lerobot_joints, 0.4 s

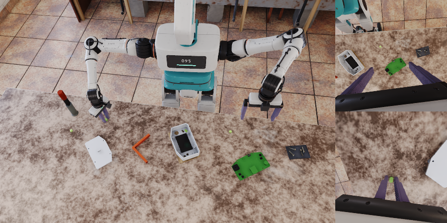R joints 106 100 -126 110 -100 72 -51, 299 -505 780, 0 -1 -100, 90 -43 0, 22. L joints -24 125 37 100 123 -92 29, 413 357 1085, 0 0 -100, 0 100 0, 128. Torso joints 332. Base. Camera 1091 85 2176, -53 -12 -84, -11 99 -7
{"right_j1.pos": 105.9, "right_j2.pos": 99.8, "right_j3.pos": -126.1, "right_j4.pos": 110.4, "right_j5.pos": -100.3, "right_j6.pos": 71.7, "right_j7.pos": -51.2, "right_grip.pos": 17, "left_j1.pos": -23.9, "left_j2.pos": 125.5, "left_j3.pos": 36.9, "left_j4.pos": 99.7, "left_j5.pos": 123.0, "left_j6.pos": -91.8, "left_j7.pos": 29.0, "left_grip.pos": 100, "t1.pos": 332.1, "forward.pos": 0.0, "left.pos": 0.0, "turn_left.pos": 0.0}

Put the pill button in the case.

{"right_j1.pos": 105.9, "right_j2.pos": 99.7, "right_j3.pos": -126.0, "right_j4.pos": 110.2, "right_j5.pos": -100.3, "right_j6.pos": 71.7, "right_j7.pos": -51.2, "right_grip.pos": 0, "left_j1.pos": -23.9, "left_j2.pos": 125.5, "left_j3.pos": 36.9, "left_j4.pos": 99.6, "left_j5.pos": 123.0, "left_j6.pos": -91.8, "left_j7.pos": 29.0, "left_grip.pos": 100, "t1.pos": 332.1, "forward.pos": 0.0, "left.pos": 0.0, "turn_left.pos": 0.0}
